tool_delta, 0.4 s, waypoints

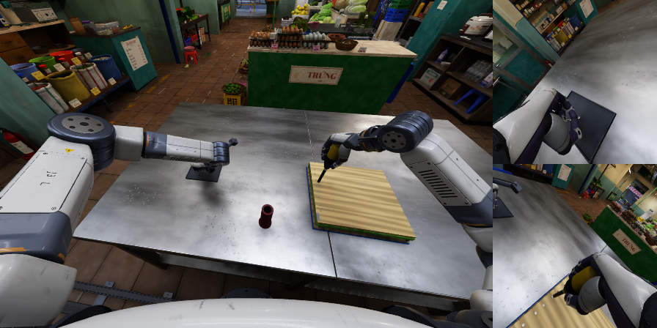R 284 408 384, -7 100 -1, -25 -1 97, 27, tips 15 24 124, 23 65 125, 5 66 125, -10 43 56, -22 42 51. L -177 573 473, -5 100 4, 81 7 -58, 0, tips 18 -40 105, 19 -53 107, 7 -44 65, -10 -42 57, -21 -41 52. Base. Head 0 48. Camera 597, 0 74 67, 100 0 0

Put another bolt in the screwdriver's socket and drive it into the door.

R500501499500501500485t502529490i498488496m501487495r500500500l501499501 L500500500499499501501t500497499i500502499m500501501r499500500l500500500 B500500500 E497502
